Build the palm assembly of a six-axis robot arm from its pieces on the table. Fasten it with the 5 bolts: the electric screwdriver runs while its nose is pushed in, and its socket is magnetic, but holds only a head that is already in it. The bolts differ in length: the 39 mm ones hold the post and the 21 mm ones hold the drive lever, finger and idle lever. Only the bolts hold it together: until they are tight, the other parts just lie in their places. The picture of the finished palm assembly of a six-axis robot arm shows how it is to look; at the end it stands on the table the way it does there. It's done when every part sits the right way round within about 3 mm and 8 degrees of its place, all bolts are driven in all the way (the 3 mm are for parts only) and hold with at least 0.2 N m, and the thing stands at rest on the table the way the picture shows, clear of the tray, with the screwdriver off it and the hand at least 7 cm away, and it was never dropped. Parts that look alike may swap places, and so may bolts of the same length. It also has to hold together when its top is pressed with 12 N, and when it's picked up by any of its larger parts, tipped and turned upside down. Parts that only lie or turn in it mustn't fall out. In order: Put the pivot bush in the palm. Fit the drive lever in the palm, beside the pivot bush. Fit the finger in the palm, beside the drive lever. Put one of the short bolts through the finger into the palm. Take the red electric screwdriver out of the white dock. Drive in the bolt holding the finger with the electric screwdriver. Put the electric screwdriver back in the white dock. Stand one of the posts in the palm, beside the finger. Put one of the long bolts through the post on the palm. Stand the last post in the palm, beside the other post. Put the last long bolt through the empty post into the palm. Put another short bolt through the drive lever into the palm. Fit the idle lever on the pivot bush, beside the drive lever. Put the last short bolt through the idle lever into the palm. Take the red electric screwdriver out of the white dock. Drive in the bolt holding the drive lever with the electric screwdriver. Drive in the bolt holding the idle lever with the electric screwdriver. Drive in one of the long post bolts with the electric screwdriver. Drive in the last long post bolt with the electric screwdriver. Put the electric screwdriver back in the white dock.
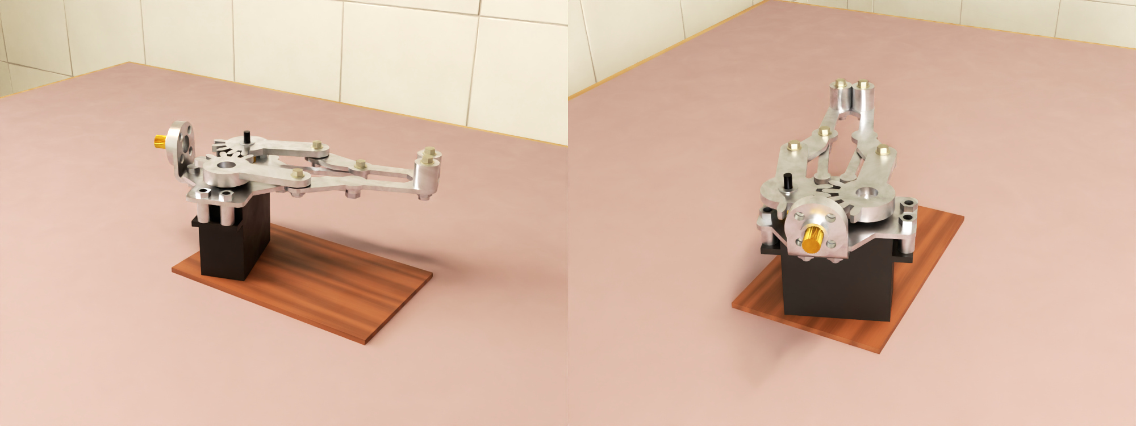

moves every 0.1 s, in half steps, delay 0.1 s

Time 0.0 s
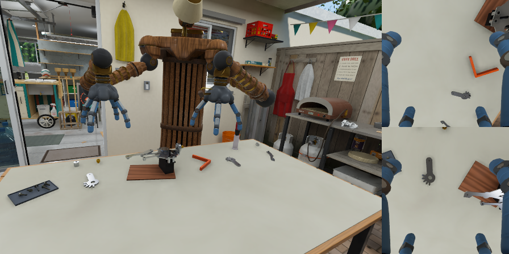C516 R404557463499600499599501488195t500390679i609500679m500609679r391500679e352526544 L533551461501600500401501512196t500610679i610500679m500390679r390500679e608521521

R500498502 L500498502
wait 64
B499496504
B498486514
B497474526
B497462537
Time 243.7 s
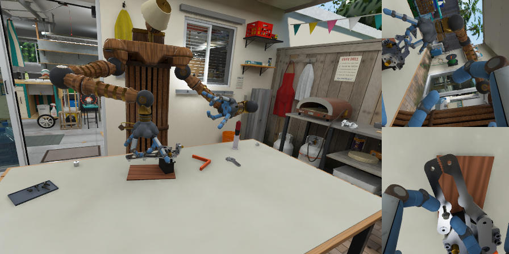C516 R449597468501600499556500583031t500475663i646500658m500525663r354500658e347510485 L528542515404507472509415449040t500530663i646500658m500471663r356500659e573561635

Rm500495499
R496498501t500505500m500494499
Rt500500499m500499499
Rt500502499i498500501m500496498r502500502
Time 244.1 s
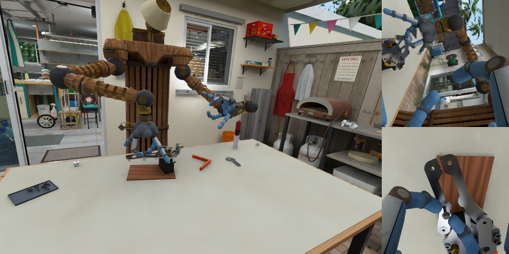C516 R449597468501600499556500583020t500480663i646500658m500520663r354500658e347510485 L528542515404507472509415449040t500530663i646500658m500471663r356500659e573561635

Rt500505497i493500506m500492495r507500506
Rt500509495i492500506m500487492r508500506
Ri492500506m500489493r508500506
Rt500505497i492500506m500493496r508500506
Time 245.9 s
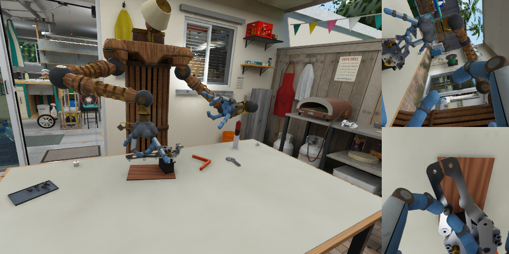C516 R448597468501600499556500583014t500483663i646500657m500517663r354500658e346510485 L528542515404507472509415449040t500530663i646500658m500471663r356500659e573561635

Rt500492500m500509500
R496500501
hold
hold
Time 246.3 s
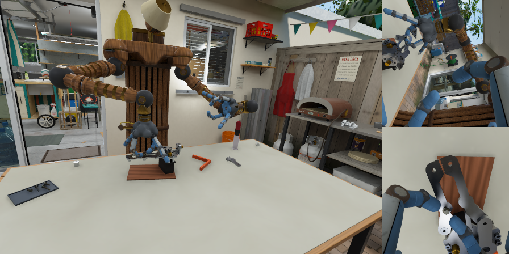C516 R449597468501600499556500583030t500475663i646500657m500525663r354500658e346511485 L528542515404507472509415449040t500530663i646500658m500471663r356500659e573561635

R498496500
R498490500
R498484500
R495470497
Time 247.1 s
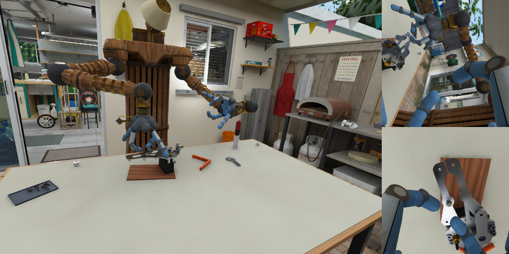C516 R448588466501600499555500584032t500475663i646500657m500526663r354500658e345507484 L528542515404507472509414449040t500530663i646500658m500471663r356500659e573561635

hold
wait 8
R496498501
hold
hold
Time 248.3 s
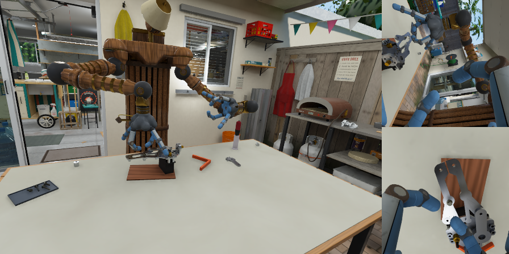C516 R447587465501600499555500584032t500475663i646500657m500526663r354500658e345506484 L528542515404507472509415449040t500530663i646500658m500471663r356500659e573561635

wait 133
Lt500503503i499500501m500497502r499500499
Lt500518512i492500507m500482511r507500505
Lt500545519i479500515m500454519r519500513
Lt500561514i470500518m500436514r522500514
Lt500553504i472500514m500441504r522500511
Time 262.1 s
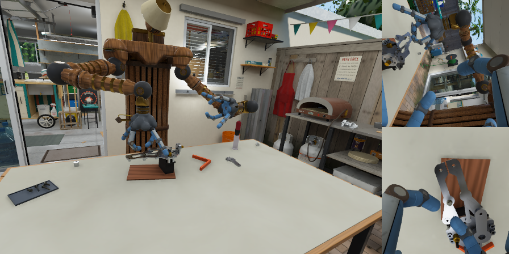C516 R447587465501600499555500584032t500475663i646500657m500526663r354500658e345506484 L528542515404507472509415449080t500551676i637500665m500451676r367500668e573561635

Lt500535497m500462496
Lt500517497r507500501
Lr502500499
Lt500504499
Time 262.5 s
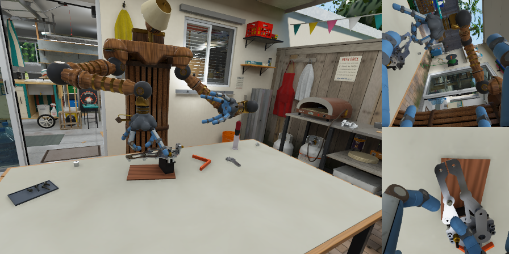C516 R447587465501600499555500584032t500475663i646500657m500526663r354500658e345506484 L528542515404507472509415449196t500607680i610500679m500392679r390500680e573561635

Lt500501499
hold
hold
hold
hold
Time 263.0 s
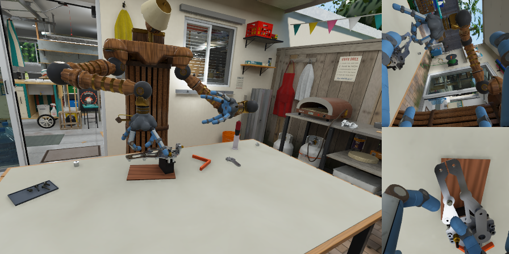C516 R447587465501600499555500584032t500475663i646500657m500526663r354500658e345506484 L528542515404507472509415449196t500610678i610500679m500390679r390500679e573561635

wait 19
Lt500497500i498500500m500502500r502500500
L499484502t500492500i493500500m500508500r507500500
L501468506t500488500i488500500m500512500r512500500
L516468523504502491500t500489500i489500500m500512500r511500500
L534478543510504481500t500492500i489500500m500512500r511500500
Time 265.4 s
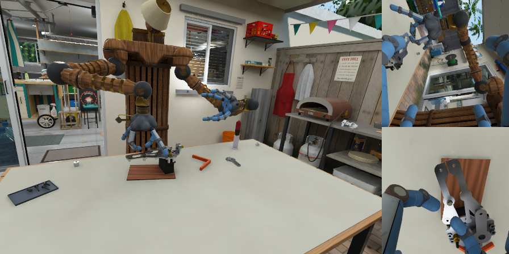C516 R447587465501600499555500584032t500475663i646500657m500526663r354500658e345506484 L529538516404508472508415448179t500599679i600500679m500401679r401500679e574559635

L548494558516508473500t500495500i489500500m500512500r511500500
L556508566520510466500t500495500i489500500m500512500r511500500
L558518568523510459500t500494500i489500500m500512500r511500500e549406529
Re507494496 L559522570525510452500t500493500i489500500m500512500r511500500
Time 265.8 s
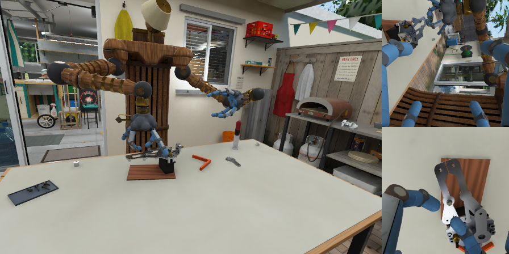C516 R447587466501600499555500584032t500475663i646500657m500526663r354500658e345506484 L541539529407532480487423438156t500591679i586500679m500415679r414500679e582546641

L559522570526510448500t500492500i489500500m500512500r511500500
L559520570527510446500t500491500i488500500m500512500r511500500
L555520569527508446500t500491500i488500500m500512500r512500500
L553520569527508444500t500491500i488500500m500512500r512500500
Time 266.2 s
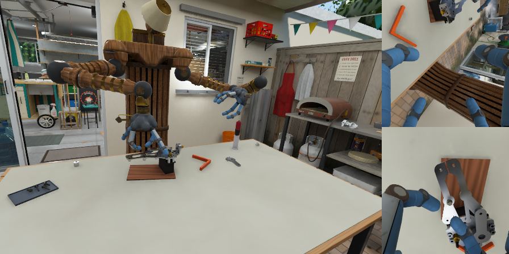C516 R447587465501600499555500584032t500475663i646500657m500526663r354500658e345505484 L555546545426567495457448426131t500581679i572500679m500430679r427500679e591525649

L551520570525508444500t500491500i488500500m500512500r512500500e513402517
L550522568525506442500t500490500i488500500m500512500r512500500
L553522569524504440500t500489500i488500500m500512500r512500500
L553524569523504443500t500488500i487500500m500512500r513500500
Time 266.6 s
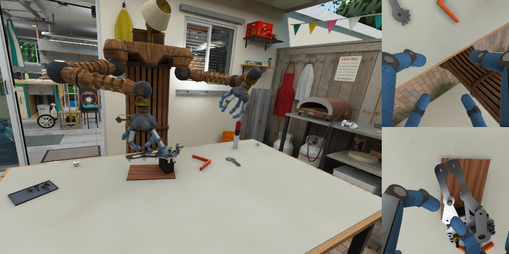C516 R447587465501600499555500584032t500475663i646500657m500526663r354500658e345504484 L568552561460591513440485422105t500568679i558500679m500444679r442500679e593504655

L555524569519506444500t500488500i487500500m500511500r513500500
L555526569517504446500t500488500i494500500m500505500r506500500
L553526569516504449500t500488500i495500500m500504500r506500500
L552526567513504453500t500488500e491446523
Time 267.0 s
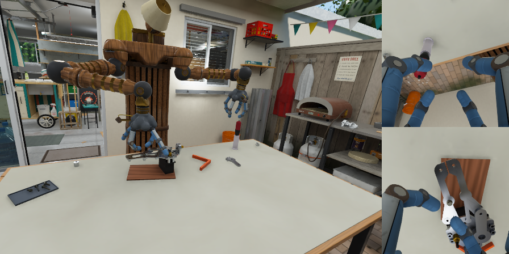C516 R447587465501600499555500584032t500475663i646500657m500526663r354500658e345504484 L582558577499596528439521423078t500553679i546500679m500455679r454500679e592491661

Re506506499 L546526559509502463500t500498499i493500498m500506498r507500498e488422517
L540526552507502469500t500496498i489500496m500511496r511500496e485410508
L526526539505502480500t500492497i485500495m500515495r515500495e490442502
L514522521t500491497i487500495m500513495r513500495
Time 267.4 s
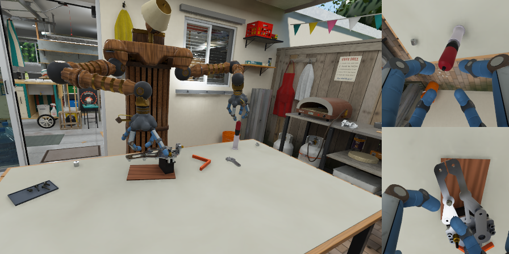C516 R447587466501600499555500584032t500475663i646500657m500526663r354500658e345505484 L594564590524591535447542427062t500545677i537500677m500464676r464500677e589476666

L504518509i493500498m500507498r507500498
Lt500504503i513500505m500487505r487500505
hold
Lm500487504r487500504
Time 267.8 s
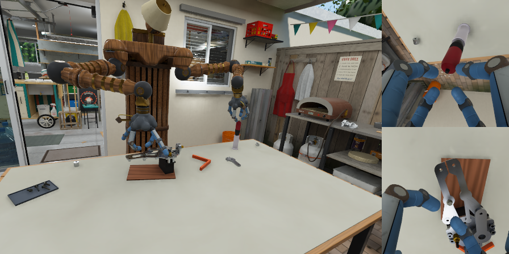C516 R447587465501600499555500584032t500475663i646500657m500526663r354500658e345505484 L595568591525590535447543427055t500541677i535500677m500466677r466500677e588474667

Li505500501
L499498502
hold
hold
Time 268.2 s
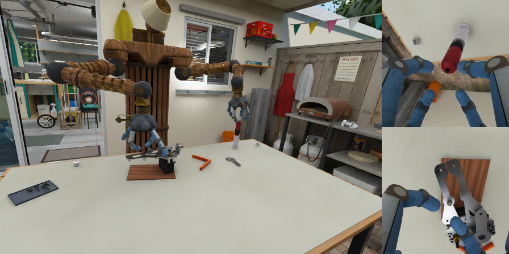C516 R447587465501600499555500584032t500475663i646500657m500526663r354500658e345505484 L595567591526590535447543427066t500543679i543500679m500457679r457500679e588474667

L496498501
hold
hold
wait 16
L498510499
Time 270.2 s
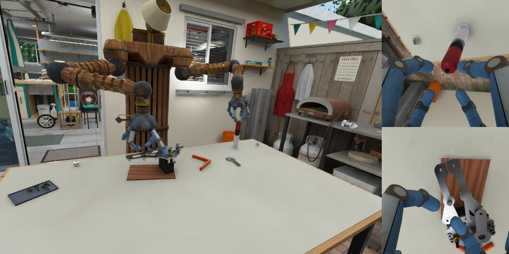C516 R447587465501600499555500584032t500475663i646500657m500526663r354500658e345505484 L595567591526590535447543427067t500543679i543500679m500457679r457500679e588475667

L500532494
L502550491e513530476
L502552491
L499546494
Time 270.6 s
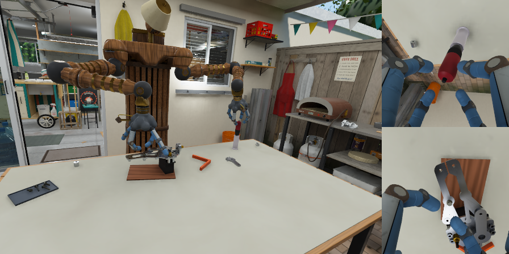C516 R447587465501600499555500584032t500475663i646500657m500526663r354500658e345505484 L595574590525590535447543427067t500543679i543500679m500457679r457500679e590479665

L498542500
L497538503
L496532501
L498526500e503516489
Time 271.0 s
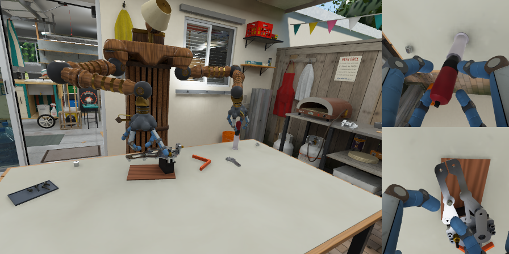C516 R447587465501600499555500584032t500475663i646500657m500526663r354500658e345505484 L596584589525590535447543427067t500543679i543500679m500457679r457500679e591486663

L498522500
L496516501
L496510501
L497506503
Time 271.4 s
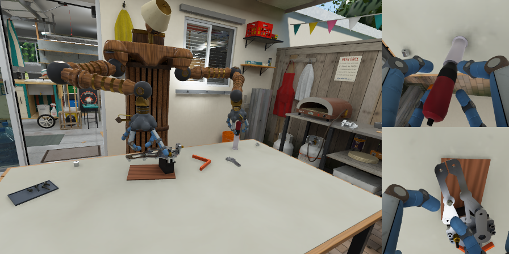C516 R447587465501600499555500584032t500475663i646500657m500526663r354500658e345505484 L596590589525590535447543427067t500543679i543500679m500457679r457500679e592489662

hold
L498498500
Lt500497500i497500500m500502500r503500500
Lt500492500i492500500m500508500r508500500
